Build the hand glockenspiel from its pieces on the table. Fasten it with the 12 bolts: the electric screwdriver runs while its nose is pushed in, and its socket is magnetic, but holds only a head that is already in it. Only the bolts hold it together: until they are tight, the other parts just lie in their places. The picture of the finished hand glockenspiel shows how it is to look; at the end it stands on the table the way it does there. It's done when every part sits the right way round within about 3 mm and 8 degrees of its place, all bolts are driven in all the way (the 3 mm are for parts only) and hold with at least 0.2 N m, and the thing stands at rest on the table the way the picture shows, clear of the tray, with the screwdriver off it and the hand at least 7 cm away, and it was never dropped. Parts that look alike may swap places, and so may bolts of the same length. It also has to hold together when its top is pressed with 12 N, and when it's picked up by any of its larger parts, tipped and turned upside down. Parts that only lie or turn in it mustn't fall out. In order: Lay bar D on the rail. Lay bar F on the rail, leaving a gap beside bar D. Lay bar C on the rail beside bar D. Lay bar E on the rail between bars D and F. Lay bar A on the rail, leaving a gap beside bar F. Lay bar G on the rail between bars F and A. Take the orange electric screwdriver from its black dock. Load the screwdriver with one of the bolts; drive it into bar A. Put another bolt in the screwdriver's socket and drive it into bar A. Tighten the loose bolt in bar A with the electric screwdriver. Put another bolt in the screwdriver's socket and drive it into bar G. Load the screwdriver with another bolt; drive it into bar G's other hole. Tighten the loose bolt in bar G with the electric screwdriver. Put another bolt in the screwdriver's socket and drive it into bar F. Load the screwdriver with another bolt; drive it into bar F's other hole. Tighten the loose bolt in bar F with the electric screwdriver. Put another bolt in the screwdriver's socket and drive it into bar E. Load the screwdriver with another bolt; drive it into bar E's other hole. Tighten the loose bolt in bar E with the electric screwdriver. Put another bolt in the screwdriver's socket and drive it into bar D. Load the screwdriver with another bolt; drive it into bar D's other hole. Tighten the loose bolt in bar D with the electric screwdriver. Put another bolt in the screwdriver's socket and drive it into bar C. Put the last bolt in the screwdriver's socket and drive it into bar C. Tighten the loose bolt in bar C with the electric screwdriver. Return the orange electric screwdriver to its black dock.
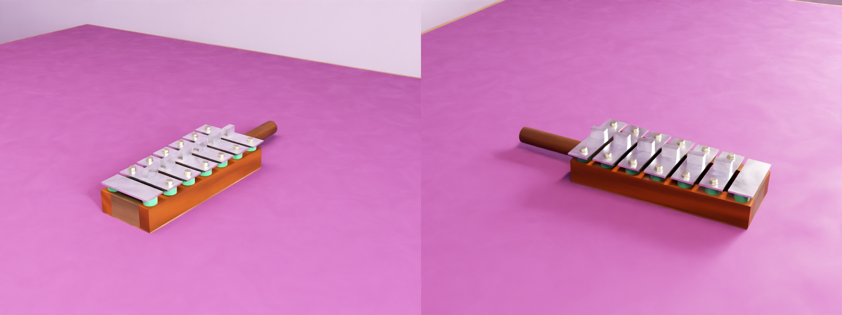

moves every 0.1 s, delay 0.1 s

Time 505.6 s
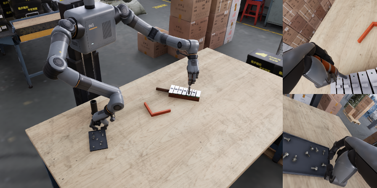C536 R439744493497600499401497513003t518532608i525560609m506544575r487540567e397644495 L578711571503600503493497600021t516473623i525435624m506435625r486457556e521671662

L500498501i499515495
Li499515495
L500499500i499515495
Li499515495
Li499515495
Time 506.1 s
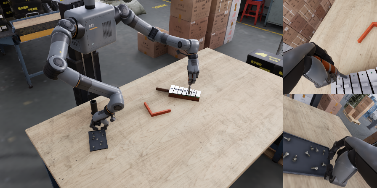C536 R439744493497600499401497514003t518532608i525560609m506544575r487540567e397644495 L578711571502600503493497600021t516473623i525435624m506435625r486457556e521671662

Li499515495
Li499515495
Li499515495
Li499515495
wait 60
Li499515494
hold
hold
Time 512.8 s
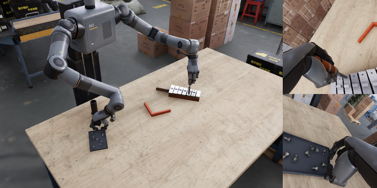C536 R439744493497600499401497513003t518532608i525560609m506544575r487540567e397644495 L578711571502600503493497600021t516473623i525435624m506435625r486457556e521671662

Li499515495
Li499515495
Li499515495
Li499515495
Li499515495
Li499515495
R499501500497500499500 Li499515495
R499504499492501499500 Li499515495
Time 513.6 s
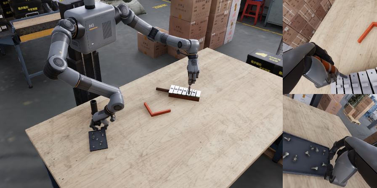C536 R440744493497600498401497514003t518532608i525560609m506544575r487540567e397644495 L578711571502600503493497600021t516473623i525435624m506435625r486457556e521671662

R499506499490502498500 Li499515495
R500506499490502498500 Li499515495
R500505500489501498500 Li499515495
R499506501489501498500 Li499515495
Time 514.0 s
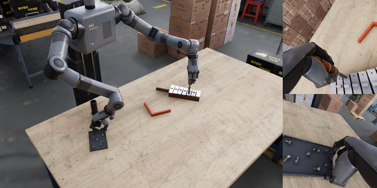C536 R440747492499599484401502516003t518532608i525560609m506544575r487540567e397646495 L578711571502600503493497600021t516473623i525435624m506435625r486457556e521671662

R499507501493501499500 Li499515495
R500506501 Li500515495
R500504500 Li500515495
R500502500 Li500515495
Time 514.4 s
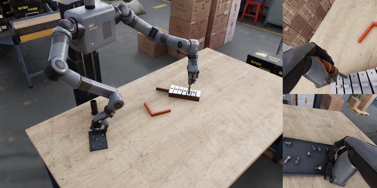C536 R439749492500597476401505517003t518533608i525560609m506544575r487540567e397647496 L578711571502600503493497600021t516473623i525435624m506435625r486457556e521671662

R499502500 Lt503469488i500515495
R499501500t499500500 Li500515495
Li500515495
Rt499501500i500499500 Li500515495
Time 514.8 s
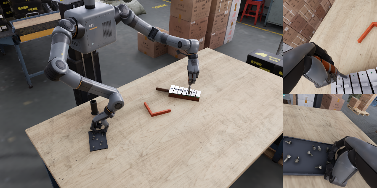C536 R440750492500597476401505516003t518533607i525560609m506544575r487540567e397647496 L578711571502600503493497600021t516473623i525435624m506435625r486457556e521671662

Rt500502500 Li500515495
Rt501504499i500497499m500500498r500500498 Li500515495
Rt501504499i500496498m500500497r500500497 Li500515495
Lt504469488i500515495
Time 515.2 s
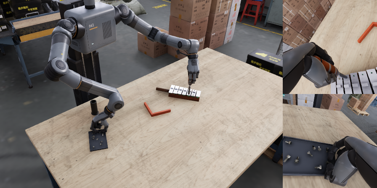C536 R439750492500597476401505516000t518535607i525558608m506544574r487540566e397648496 L578711571502600503493497600021t516473623i525435624m506435625r486457556e521671662

R500501500t499498501i500501501m500500499r500500499 Li500515495
Ri500501502m500500503r500500503 Li500515495
Rt499498501i500501501m500500503r500500502 Li500515495
Rt500502500i500498500m500501500r500500501 Li500515495
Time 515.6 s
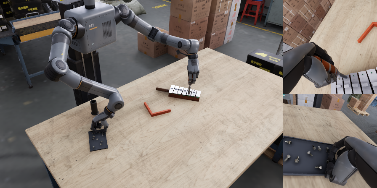C536 R439750492500597476401505516000t518536607i525557608m506544574r487540566e397648496 L578711571502600503493497600021t516473623i525435624m506435625r486457556e521671662

Rt500504499i500497498m500500497r500500497 Li500515495
Li500515495
Ri500497499m500500497r500500497 Li500515495
Rm500500497r500500497 Li500515495
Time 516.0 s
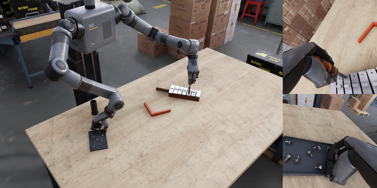C536 R440750492500597476401505516000t518538606i525554607m506544572r487540563e397648496 L578711571502600503493497600021t516473623i525435624m506435625r486457556e521671662

R499501500t500502500m500500497 Li500515495
Rm500500497r500500497 Li500515495
Ri500498499m500500497r500500497 Li500515495
Rt500503499m500500497 Li500515495
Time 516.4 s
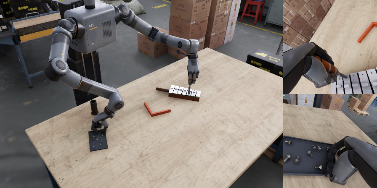C536 R440750492501597476401505516000t518539606i525553607m506544568r487540560e397648496 L578711571502600503493497600021t516473623i525435624m506435625r486457556e521671662

Rm500500497r500501498 Li500515495
Rm500500497 Li500515495
Rt500502500i500497499m500501498r500501499 Li500515495
Rr500501499 Li500515495
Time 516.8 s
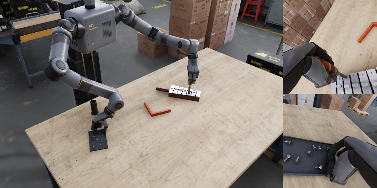C536 R440750492501597476401505516000t518539606i525554607m506544564r487541558e397648496 L578711571502600503493497600021t516473623i525435624m506435625r486457556e521671662

Rr500501499 Li500515495
Rt501503500r500501499 Li500515495
Re480527508 Li500515495
Ri500497498 Li500515495
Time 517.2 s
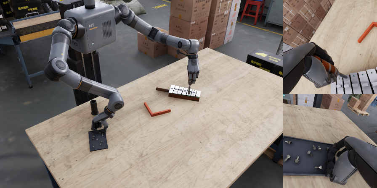C536 R440750492501597476401505516000t518539606i525553608m506545564r486543557e394652497 L578711571502600503493497600021t516473623i525435624m506435625r486457556e521671662

Rt500503499i500496498 Li500515495
R500501499 Li500515495
Li500515495
Li500515495
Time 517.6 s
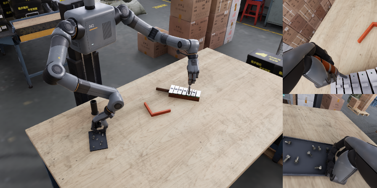C536 R439750492500597476401504516000t517540606i525553608m506545564r486543556e392654498 L578711571502600503493497600021t516473623i525435624m506435625r486457556e521671662

Li500515495
Li500515495
Li500515495
Li500515495
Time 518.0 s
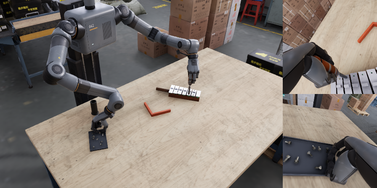C536 R439750492500597476401505516000t517540606i525553608m506545564r486543556e392654498 L578711571502600503493497600021t516473623i525435624m506435625r486457556e521671662

Li500515495
Ri500496497 Li500515495
Rt501502500 Li500515495
Li500515495
Li500515495
Li500515495
Li500515495
Li500515495
Li500515495
Li500515495
Li500515495
Li500515495
Li500515495
Li500515495
Li500515495
Li500515495
Li500515495
Ri500495497 Li500515495
Li500515495
Li500515495
Li500515495
L500500500i500515495
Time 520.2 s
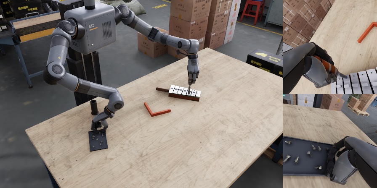C536 R439750492500597476401505516000t517539606i525553608m506545564r486543556e392654498 L578711571502600503493497600021t516473623i525435624m506435625r486457556e521671662

R500500500 L499501500500500499500i500515495
L493501502498500495500i500515495
L488501504496500490500i500515495
R500499500 L484502506496500486500i500515495
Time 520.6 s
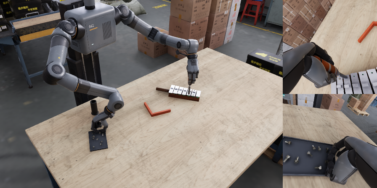C536 R439750492500597476401504516000t517539607i524553608m506545564r486543556e392654498 L576711572508600501493500600021t516473623i525435624m506435625r486457556e518673667

L483503506495500485500i500515495
R500497500 L482504506495500485500i500515495
R500494500 L481505507495500485500i500515495
R500488501499499499500 L482506506495500486500i500515495
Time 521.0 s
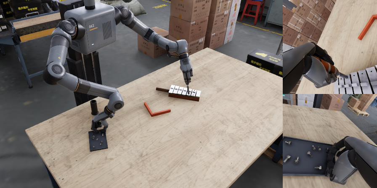C536 R439749492500597476401504516000t518539607i524553608m506545564r486543556e392653497 L571712574530595494494509599021t516473623i525435624m506435625r486457556e509679677

R501484502498497499500 L484506505496501487500i500515495
R504486504495492498500 L487505504497501490500t505469488i500514495
R507490508492486497500 L491503503497500493500i500515495
R509493512490480495500 L496498502i500515495
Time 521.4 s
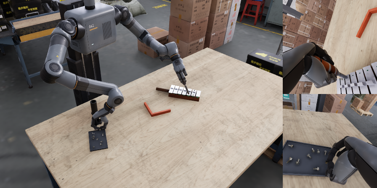C536 R441743494505595471401508507000t518539607i524553608m506545564r486543556e390651496 L565714576546588488496515599021t517473623i525435624m506435625r486457556e500683683

R510495514489477492500 L499495500500500499500i500515495
R510496514489475491500 L503492499501500502500i500515495
R511496513489475490500 L505489498502500505500i500515495
R511497512491475488500 L503485498i500515495
